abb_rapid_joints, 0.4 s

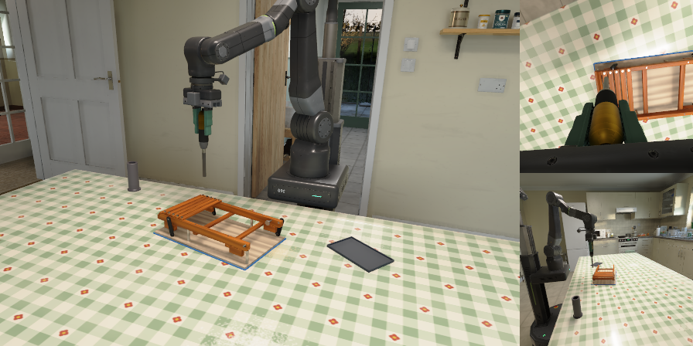R joints 27 21 89 0 70 -11, 417 -252 277, 0 0 -100, 27 96 0, 29. Torso joints 432. Base. Camera 1383 274 504, -90 -32 -31, -34 94 3
MoveAbsJ [26.8,21.3,88.7,0.2,69.9,-11.0], vmax, fine, tool0;
g_MoveTo 29.3;
Set_torso [432.3];
Set_base [0.0,0.0,0.0];

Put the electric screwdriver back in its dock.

MoveAbsJ [38.9,25.4,80.1,0.0,74.5,-19.4], vmax, fine, tool0;
g_MoveTo 19.3;
Set_base [0.0,-0.1,0.0];
